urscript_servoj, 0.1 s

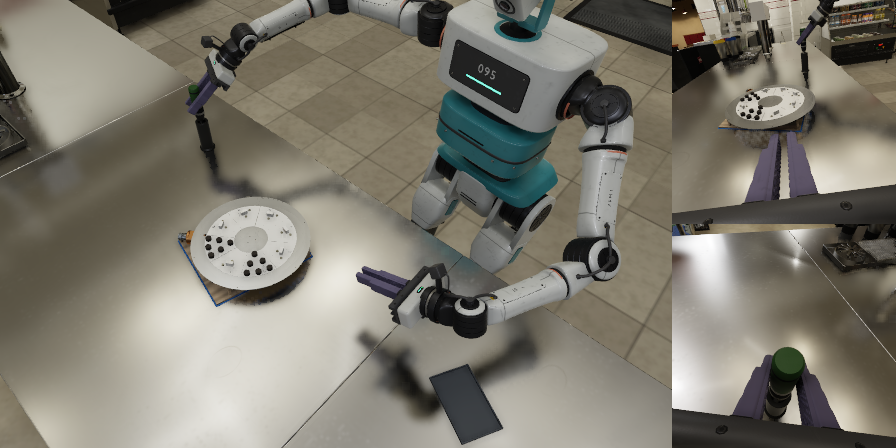R joints 79 80 -91 71 -100 34 17, 578 -672 163, 67 -23 -71, -33 -94 0, 30. L joints 44 34 -41 68 -64 65 -79, 577 94 141, 16 -92 -35, -98 -17 0, 10. Torso joints 357. Base. Camera 1029 515 1025, -43 -49 -76, -77 64 1
servoj([1.3813, 1.4048, -1.5950, 1.2425, -1.7435, 0.5919, 0.3011]) # right
rq_move(195) # right
servoj([0.7609, 0.5965, -0.7112, 1.1854, -1.1108, 1.1413, -1.3828]) # left
rq_move(236) # left
set_torso([0.357])
set_base([0.000, 0.000, 0.0000])

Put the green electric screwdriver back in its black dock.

servoj([1.3600, 1.3993, -1.6012, 1.2371, -1.7475, 0.5666, 0.3126]) # right
rq_move(254) # right
rq_move(235) # left
set_base([0.000, 0.000, -0.0002])
